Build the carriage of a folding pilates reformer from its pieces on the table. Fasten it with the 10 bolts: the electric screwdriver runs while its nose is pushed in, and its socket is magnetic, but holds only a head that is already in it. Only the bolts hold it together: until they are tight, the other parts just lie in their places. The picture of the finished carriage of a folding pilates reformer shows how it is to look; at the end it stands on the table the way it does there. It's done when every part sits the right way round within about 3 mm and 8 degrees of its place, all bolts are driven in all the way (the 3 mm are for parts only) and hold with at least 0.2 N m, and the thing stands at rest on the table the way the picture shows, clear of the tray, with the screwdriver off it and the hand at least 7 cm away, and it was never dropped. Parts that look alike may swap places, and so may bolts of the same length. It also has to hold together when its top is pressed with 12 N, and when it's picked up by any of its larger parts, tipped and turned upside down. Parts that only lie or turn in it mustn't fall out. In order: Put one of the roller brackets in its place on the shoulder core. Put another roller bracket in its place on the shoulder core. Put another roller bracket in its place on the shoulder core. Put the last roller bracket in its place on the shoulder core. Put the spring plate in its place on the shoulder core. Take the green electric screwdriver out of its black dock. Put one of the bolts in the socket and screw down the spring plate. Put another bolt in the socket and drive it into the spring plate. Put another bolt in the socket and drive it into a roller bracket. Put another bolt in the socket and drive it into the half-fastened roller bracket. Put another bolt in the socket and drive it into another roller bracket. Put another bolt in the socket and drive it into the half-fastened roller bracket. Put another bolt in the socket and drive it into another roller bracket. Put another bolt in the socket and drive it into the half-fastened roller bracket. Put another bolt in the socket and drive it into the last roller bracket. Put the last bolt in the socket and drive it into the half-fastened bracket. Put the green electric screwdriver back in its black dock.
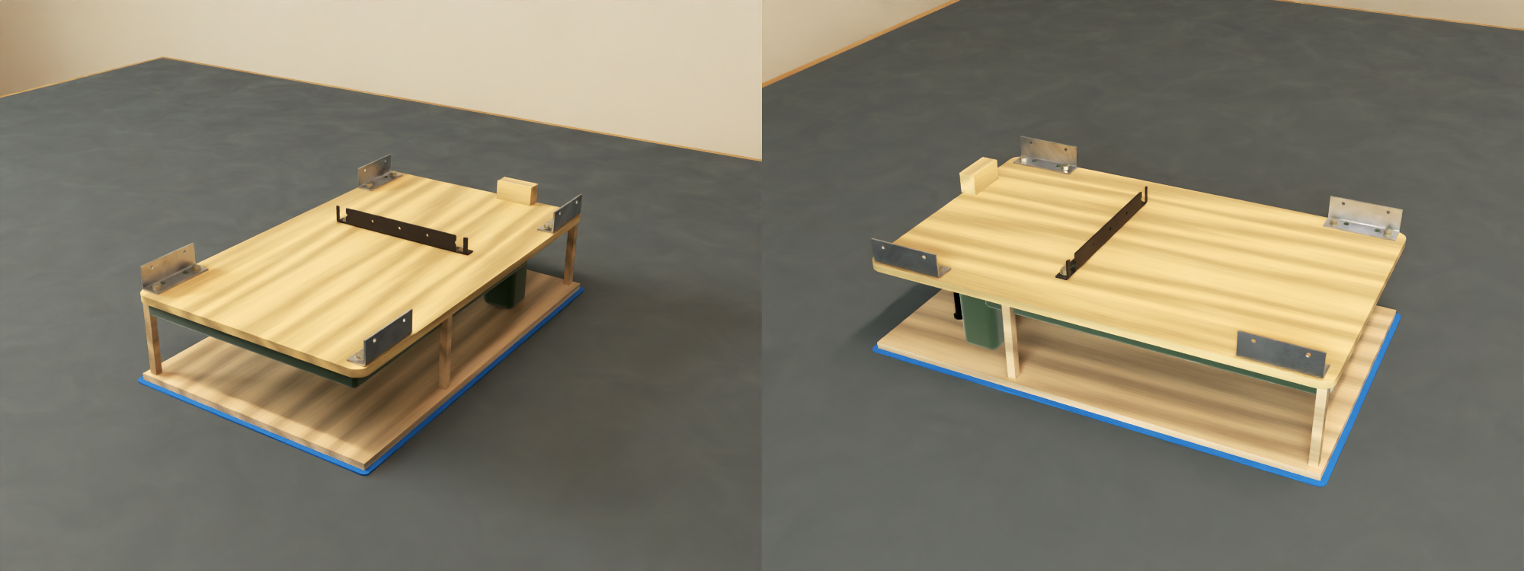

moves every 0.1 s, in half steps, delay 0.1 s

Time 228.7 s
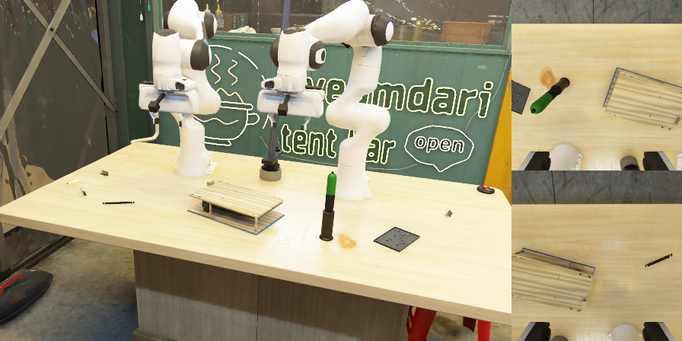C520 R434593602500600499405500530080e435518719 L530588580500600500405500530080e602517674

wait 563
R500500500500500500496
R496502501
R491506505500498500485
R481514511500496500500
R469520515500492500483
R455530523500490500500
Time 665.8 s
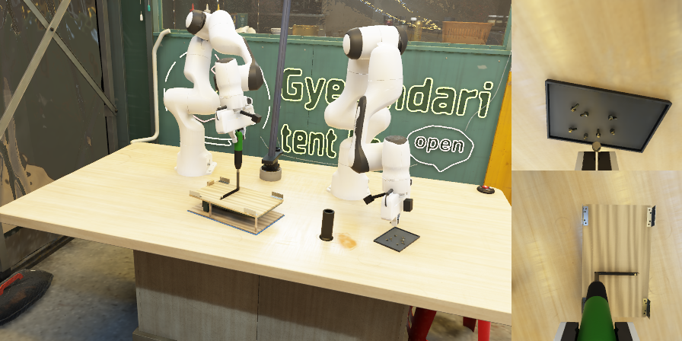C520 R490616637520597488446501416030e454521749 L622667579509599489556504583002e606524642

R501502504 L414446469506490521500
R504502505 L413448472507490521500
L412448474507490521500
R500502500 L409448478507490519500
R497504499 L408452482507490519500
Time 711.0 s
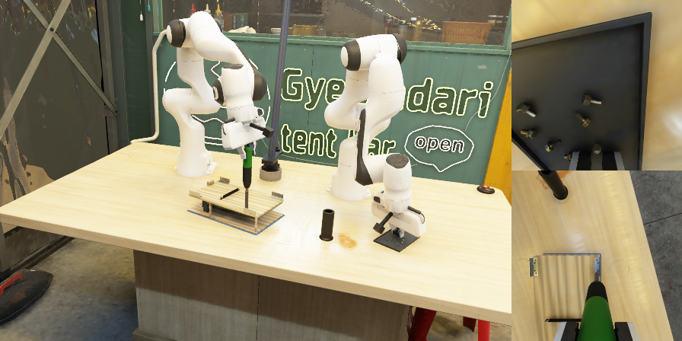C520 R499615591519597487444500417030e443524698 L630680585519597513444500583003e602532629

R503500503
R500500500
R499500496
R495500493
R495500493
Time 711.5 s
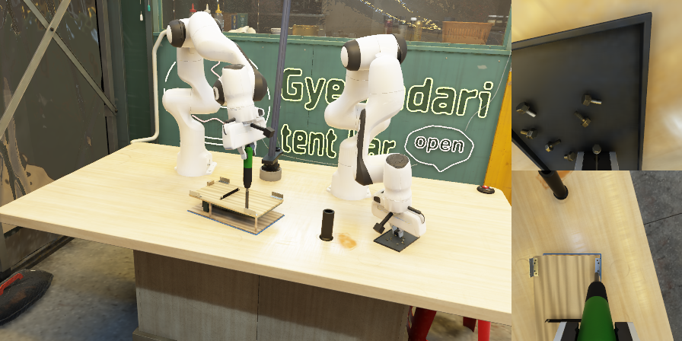C520 R500615591519597487444500417030e443524698 L630680585519597513444500583002e602532629

hold
R501500502
R503500508
R505502509
hold
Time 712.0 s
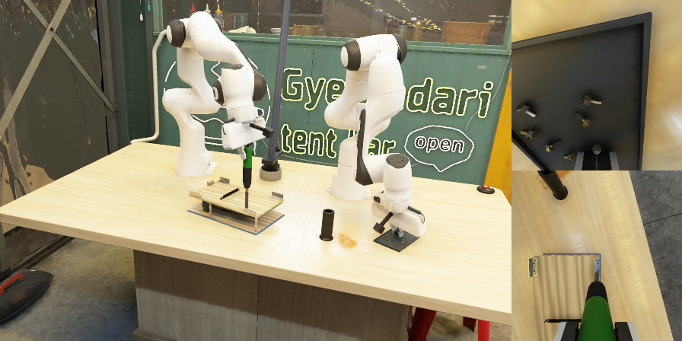C520 R499616591519597487444499417030e443524697 L630680585519597513444500583002e602532629

R499500498
R494502494
R494502494
hold
R501502502
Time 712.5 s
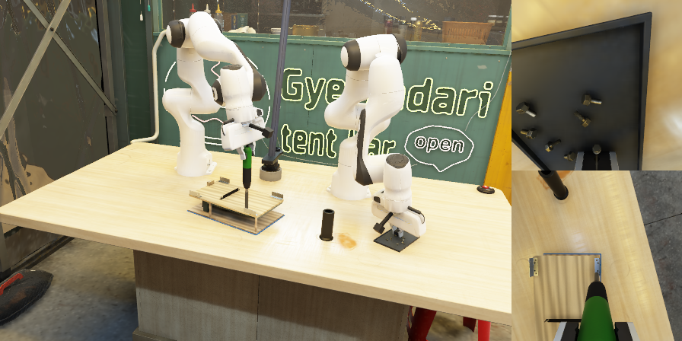C520 R499616590520597488444501417030e443524697 L630680585519597513444500583002e602532629

R504502505
R501502504
R500504500
hold
R501506497
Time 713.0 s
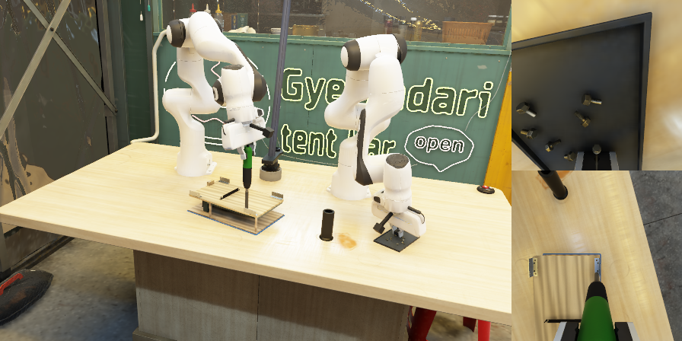C520 R499616591519597487444500417030e443524698 L630680585519597513444500583002e602532629

R502508499
hold
R500508500
R500510500
hold
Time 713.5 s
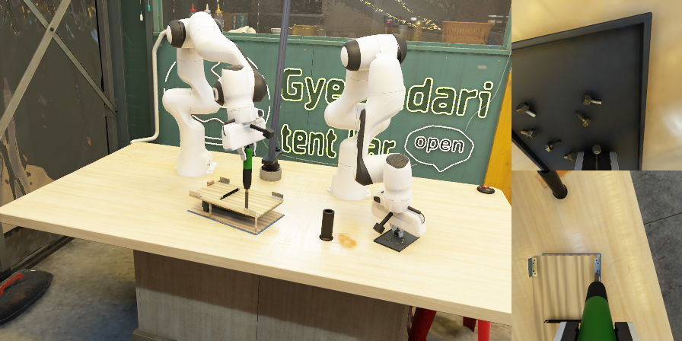C520 R499616590519597487444500417030e443525697 L630680585519597513444500583002e602532629

R500508500
hold
hold
R498508501
hold
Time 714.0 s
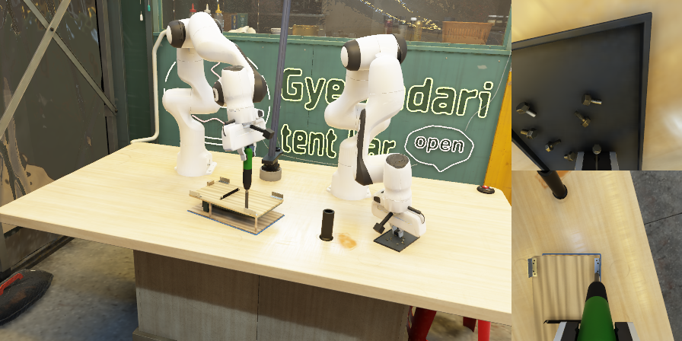C520 R499616590519597487444500417030e443525697 L630680585519597513444500583002e602532629

hold
R500508500
hold
hold
R500508500
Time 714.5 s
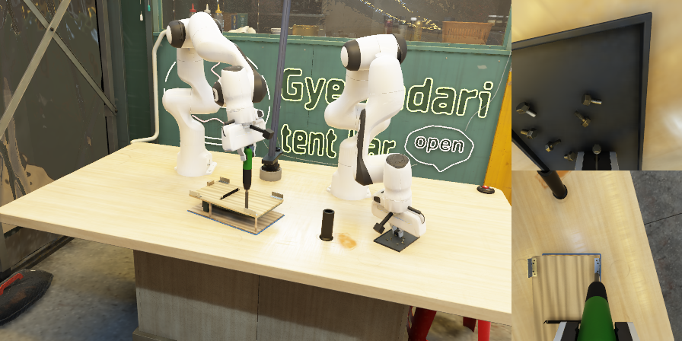C520 R499617590519597487444500417030e443525697 L630680585519597513444500583002e602532629

hold
hold
hold
hold
R500508500
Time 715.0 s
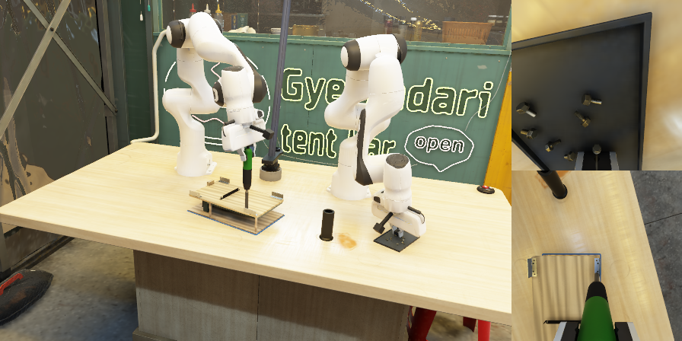C520 R499617590519597487444500417030e443525697 L630680585519597513444500583002e602532629

hold
R500510500
hold
hold
hold
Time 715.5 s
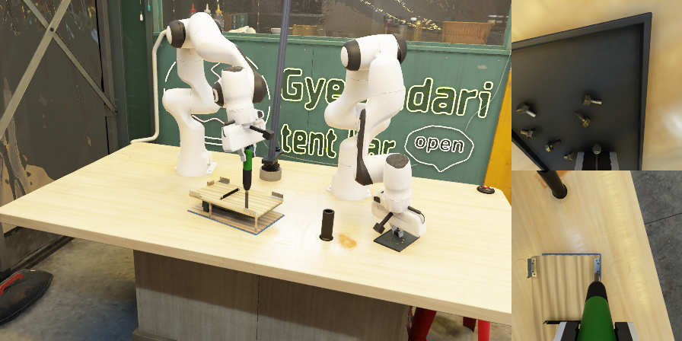C520 R499617590519597487444500417030e443525696 L630680585519597513444500583002e602532629

hold
R500510500
hold
hold
hold
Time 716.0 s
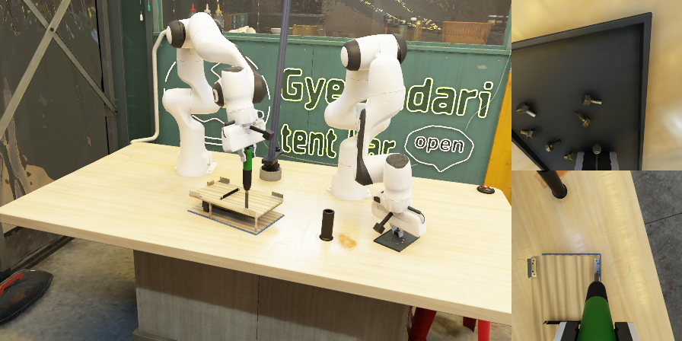C520 R499617590519597487444500417030e443525696 L630680585519597513444500583002e602532629

hold
hold
hold
hold
hold
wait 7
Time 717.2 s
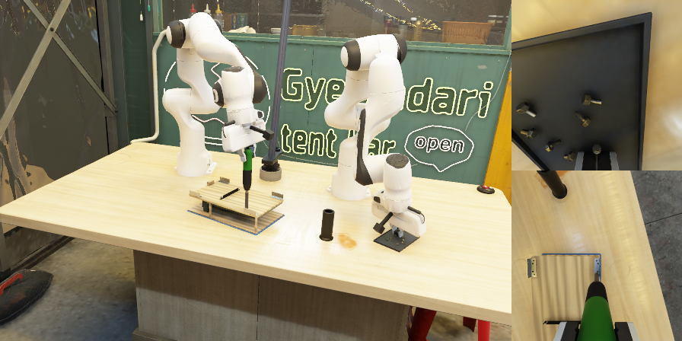C520 R499617590519597487444500417030e443525696 L630680585519597513444500583002e602532629

hold
hold
hold
hold
hold
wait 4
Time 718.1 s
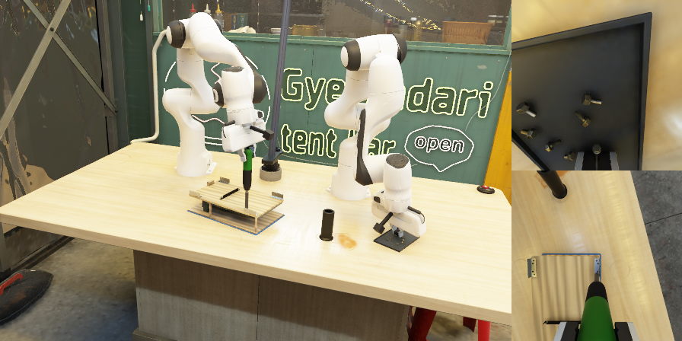C520 R499617590519597487444500417030e443525696 L630680585519597513444500583002e602532629

hold
hold
hold
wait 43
R498506501 L500498500
R498504501 L501494502
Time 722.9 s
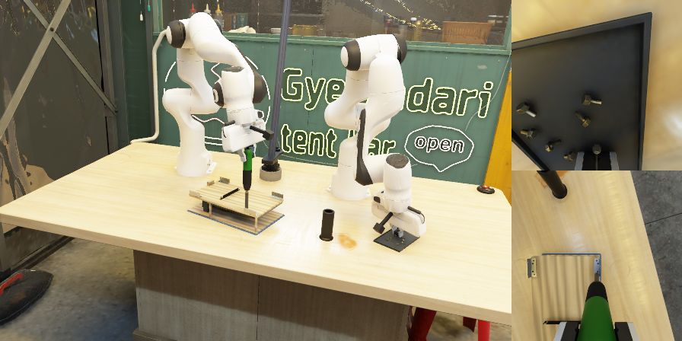C520 R499617590519597487444500417030e443525696 L630680585519597513444500583002e602532629

R498500501 L497488499
R500492500 L490482495501502502500
R501482502 L479476489501504504500
R501468502500500500500 L467472480500506506500
R499456498501498497500 L452468468499508509500
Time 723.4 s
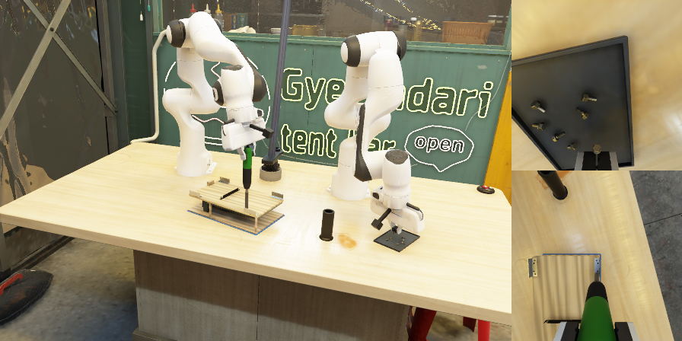C520 R499615591519597487444500417030e443524697 L627676583517598513445498584002e603530633

R492458490499494492500 L436468459500512511500
R481470483497490486500 L423470451501514515500
R476478475494486479500 L415472448502516516500
R471488468495482474500 L413474448500518517500
R466496465494480472500 L411476449497518516500
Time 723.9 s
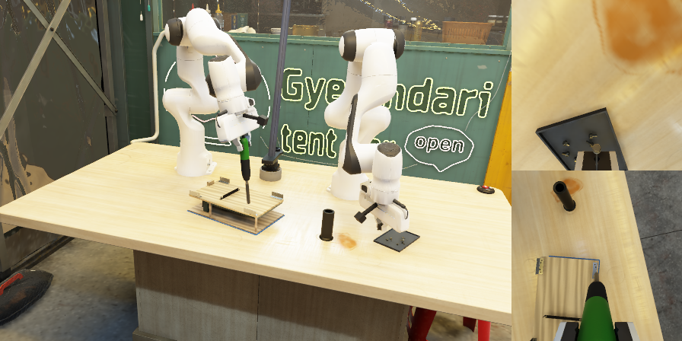C520 R495607587532594487453504412030e442523700 L608668571507599512457492590002e602527637

R464496464492482471500 L410478450497516516500
R464496464490482472500 L411478447497516516500
R464496466489482470500 L413478453497518516500
R462496467489482470500 L412478464497516516500
R460496466489484470500 L408478474495516517500
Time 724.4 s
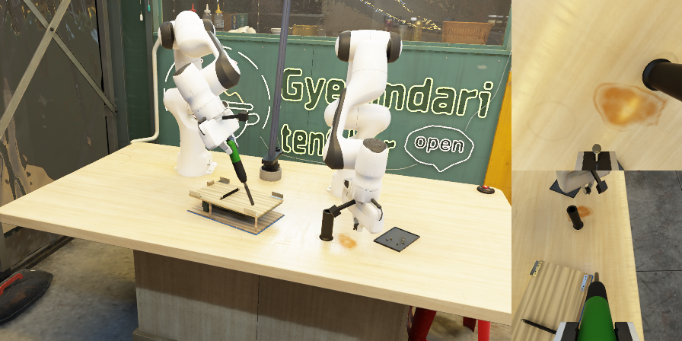C520 R487607578555583488469507405030e436526694 L587663559496599510471489595002e599529635

R459496464487484471500 L405480483495516517500
R464498464487486471500 L402482495495516517500
R474500469489488474500 L400480504495516517500
R487504477491492482500 L398478511495518517500
R501508485493496488500 L398478511495518517500
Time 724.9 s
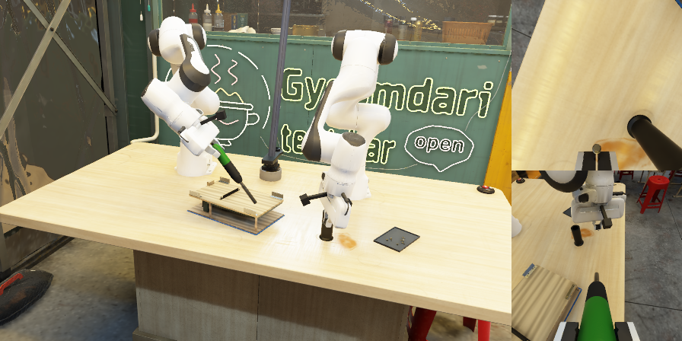C520 R478606569576565490485502401030e428531685 L562657556483598508487490599002e595529635

R507510491 L397478514495516517500
R509510495 L396478518493516517500
R508504497 L401480519493516515500
R504500501499500498500 L408484516494514513500
L416492513496512512500
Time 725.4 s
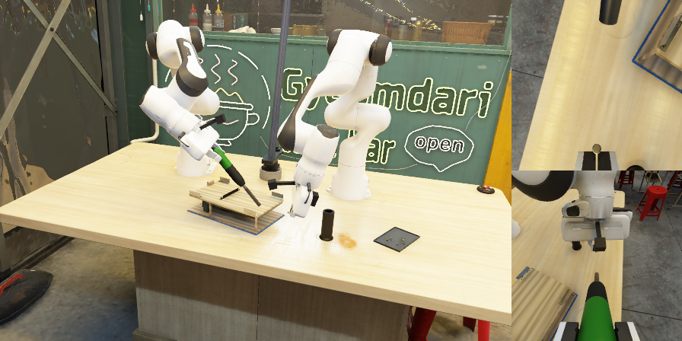C520 R479609566579560489487500401030e427534682 L532651560470595506506496600002e591529636

L428498511495510510500
L444506510496506508500
L460510506498504505500
L475510503
L487508500
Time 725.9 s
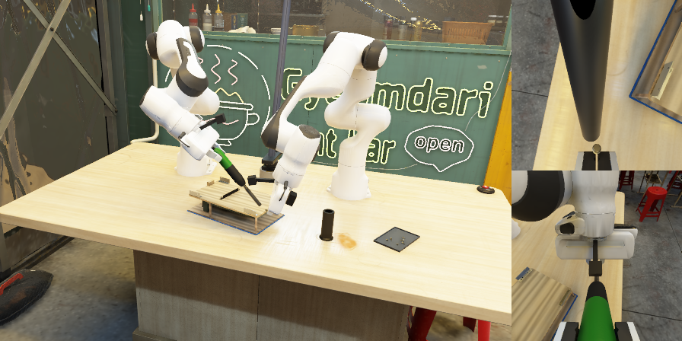C520 R479608567579560489487500401030e427534682 L516652562464593506513499599002e587532633

L494506502
hold
hold
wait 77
R500502500
R502504499498498501500
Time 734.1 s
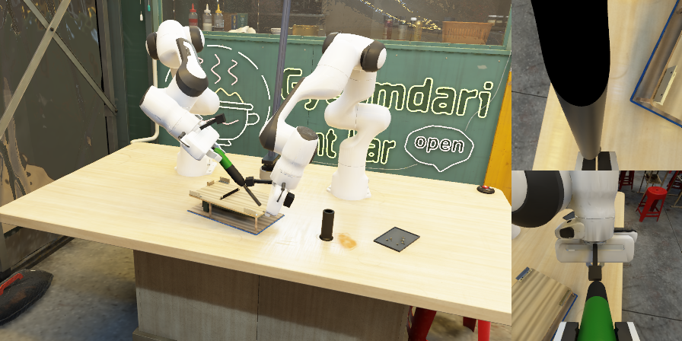C520 R479608567579560489487500401030e427534682 L515653562464593505513499599002e586533632

R504510501
R507512502497498499500
R508516504497498499500
R508514504497498499500
R507508502 L500498500
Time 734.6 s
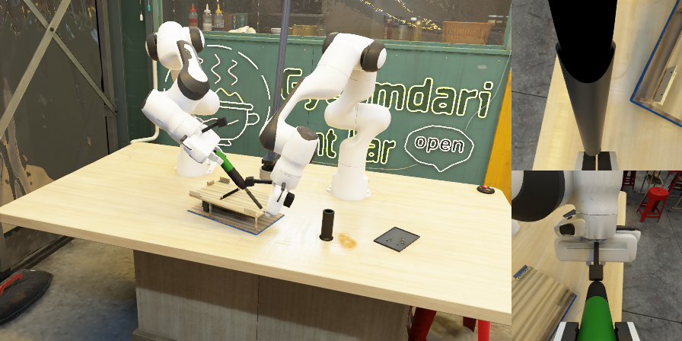C520 R480611567579560489488498401030e427534681 L515653562464593505513499599002e586533632

R504504501
hold
R500500500
R501500497
R501502497500498500500
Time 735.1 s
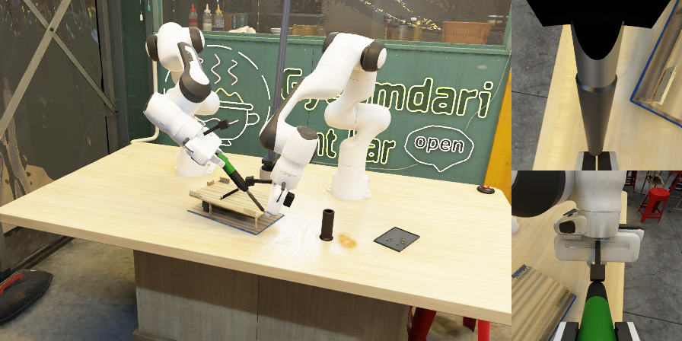C520 R482613567579560490489497401030e427535680 L515653562464593505513499599002e586533633

R502500499496494499500
R504500501491490499500
R505498502494492500500
R501500504500500500500
R499502503508508497500
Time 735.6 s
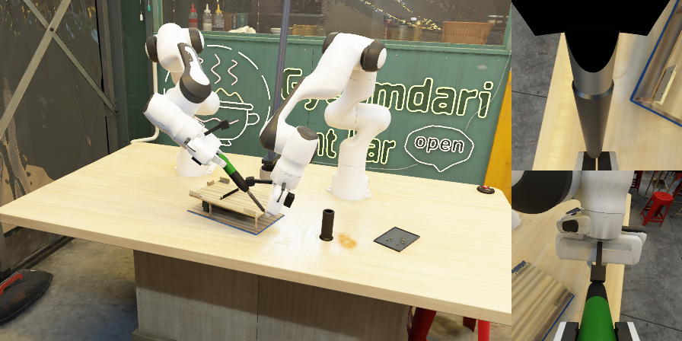C520 R482613567580560491494493400030e426535679 L515653562464593505513499599002e586533633

R497504499514514497500
R499502496512514498500
R501500497508510499500
R501498497500500500500
R503498501492492501500
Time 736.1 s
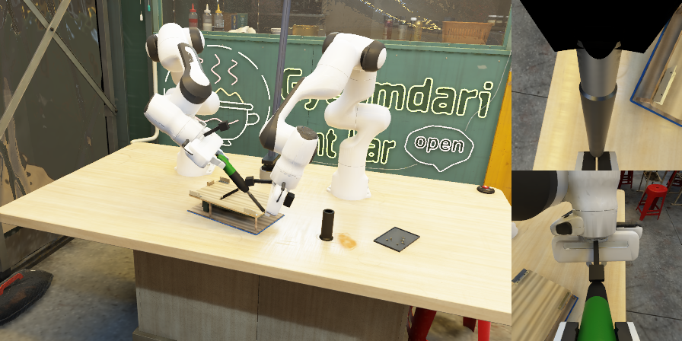C520 R482614567579560489485502401030e427535680 L515653562464593505513499599002e586533633

R503498503485486501500
R501498502485486501500
R500500500
R500500500499500498500
R500500500508508497500
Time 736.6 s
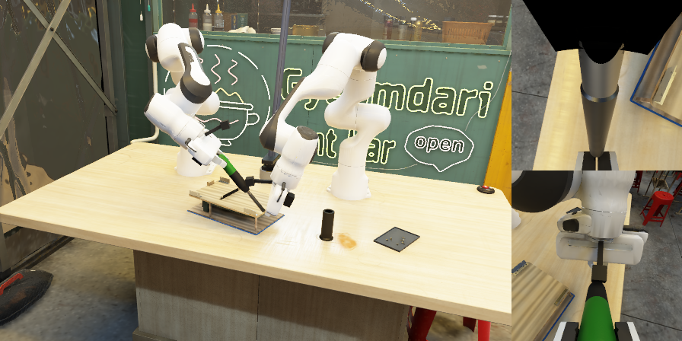C520 R482614567579560491494493400030e426535679 L515653562464593505513499599002e586533633

R501500497512514498500
R501500497512514498500
R502500499508510499500
R502498499504506499500
hold
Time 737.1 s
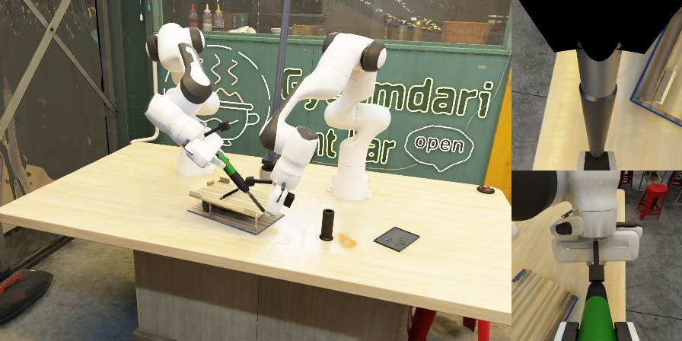C520 R482614567579560489485502401030e427535680 L515653562464593505513499599000e586533632

hold
hold
hold
hold
R500500500
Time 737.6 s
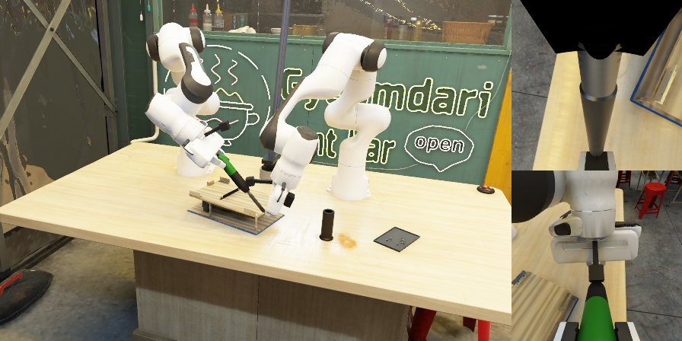C520 R483614567579560488483502401031e427535680 L515653562464593505513499599000e586533633

hold
L500502500
hold
hold
hold
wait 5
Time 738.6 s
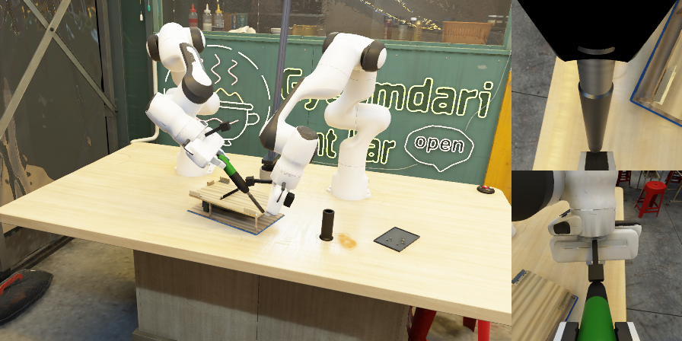C520 R483614567578561488483502401030e427535680 L515653562464593505513499599000e586533633

hold
hold
hold
hold
hold
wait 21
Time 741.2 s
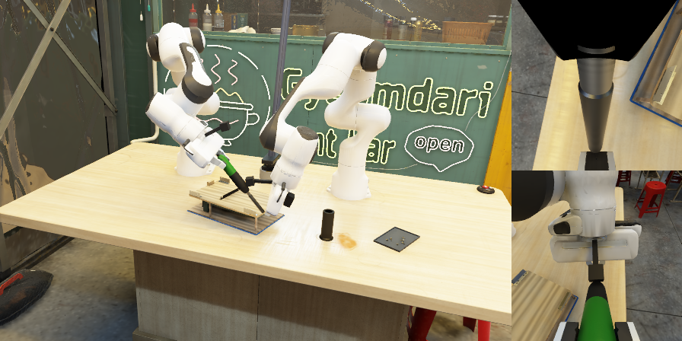C520 R483614567579561488483502401030e427535680 L515653562464593505513499599000e586533633

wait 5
L500502500500500500514
L500502500500500500510
hold
hold
hold
hold
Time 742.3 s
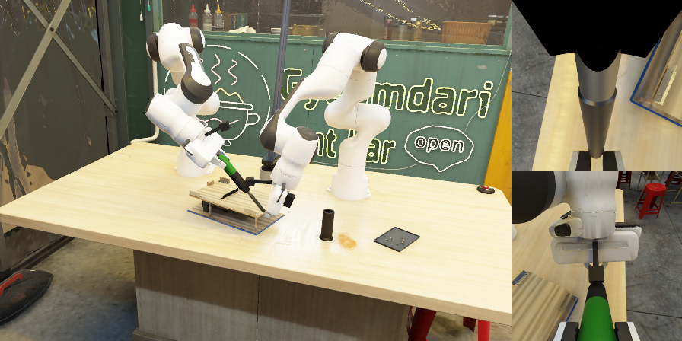C520 R483614567579560488484502401030e427535680 L515653562464593505513499599010e586533632

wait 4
R498498501 L500498500
R496496501 L504496499
R495494504501500502500 L509494497
R498492507500500506500 L518492496
R509490512500500513500 L529490498499502498500
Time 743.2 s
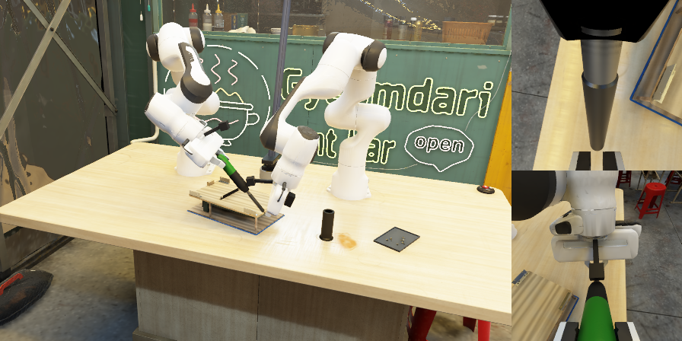C520 R482614567579560488484503401030e427534681 L516652562464593505513499599010e587533633

R523490517502500518500 L543488501499502496500
R534488524503500525500 L559488504499502496500
R542486529505500530500 L575488507498502494500
R549486531504500535500 L586490509498504490500
R551488530504500535500 L594492513498504488500
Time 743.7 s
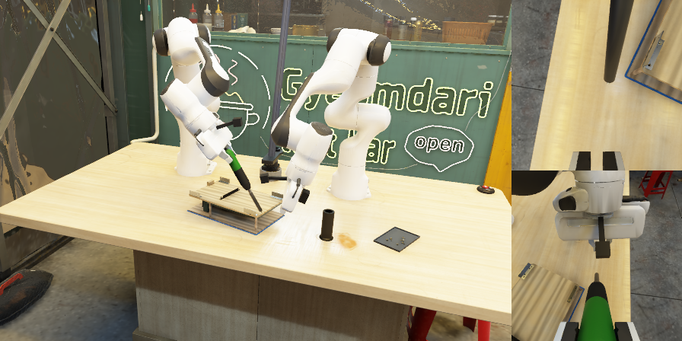C520 R488611573566575490483502401030e433530686 L529649563467594505514500599010e591528638

R549488531504500535500 L601496515498504488500
R546486532506500534500 L604496516498504488500
R548484532505498532500 L605498515500506487500
R544488529503498531500 L604496511499506485500
R539494524503500526500 L603498509497504486500
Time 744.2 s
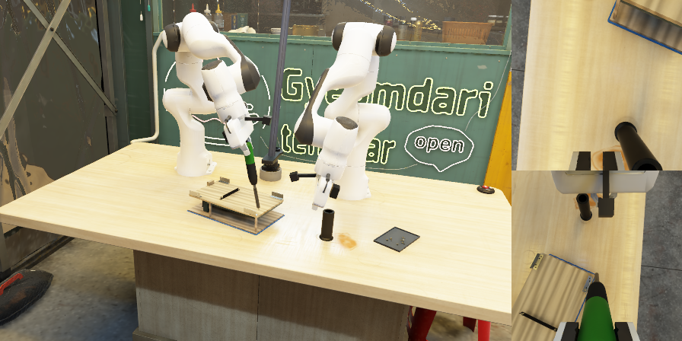C520 R501608581539592494482501402030e441527691 L555648567476597504519501598010e597523648

R528500520503500520500 L603500509497504486500
R515506512502500512500 L603506508498504488500
R509506507 L601512504498506488500
R503506503501500502500 L601518502497506486500
L602522499497504486500
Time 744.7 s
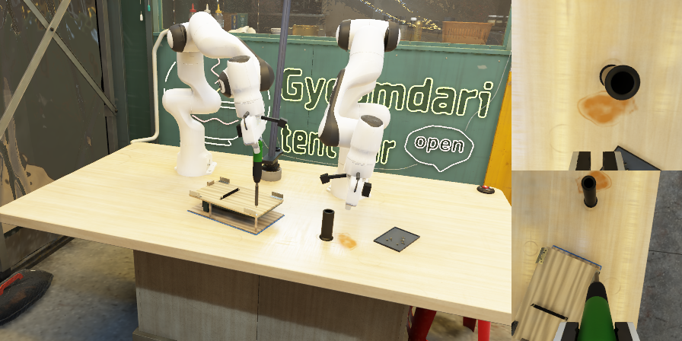C520 R507608586523597496482500402030e445528691 L583649569487599502524501597010e602520653

L601526502497504486500
L601530508497504486500
L601530515498504488500
L600530519498504488500
L595530523498504488500
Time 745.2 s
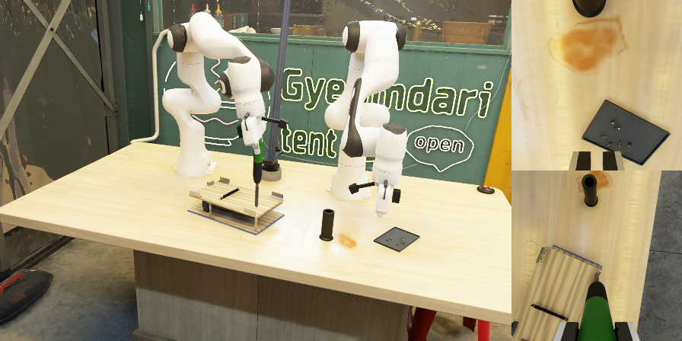C520 R508609586523597496482500402030e445528691 L609656571499600500528500596010e608521650

L588534526496504489500
L579534525497504491500
L566536523499502492500
L549534518499502492500
L531532514
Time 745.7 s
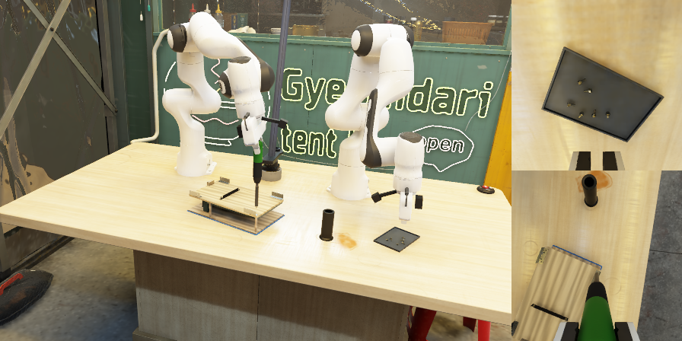C520 R508609586523597496482500402030e445528691 L632664577507600498532500595010e613524645

L517524507499500496500
L507516502
L500510500
hold
hold
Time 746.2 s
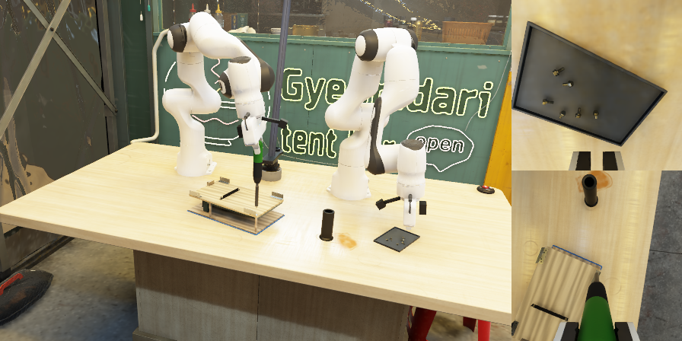C520 R508609586523597496482500402030e445528691 L636670579510599497532499595010e615527639

L500500500
hold
hold
hold
hold
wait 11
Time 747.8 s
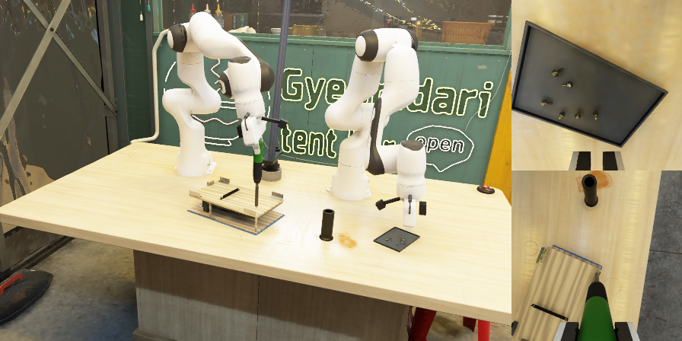C520 R508609586523597496482500402030e445528691 L636670579510599497532499595010e615527639

hold
hold
hold
hold
hold
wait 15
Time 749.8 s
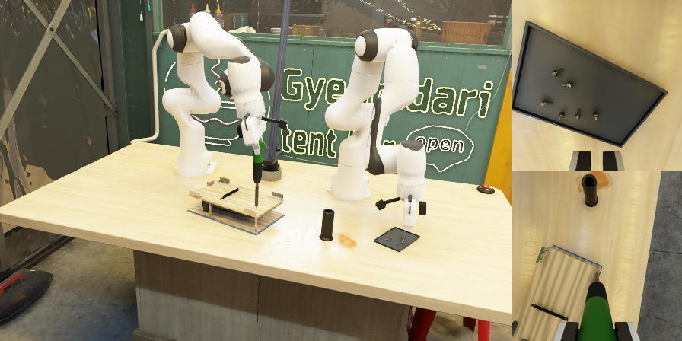C520 R508609586523597496482500402030e445528691 L636670579510599497532499595010e615527639

hold
hold
hold
hold
hold
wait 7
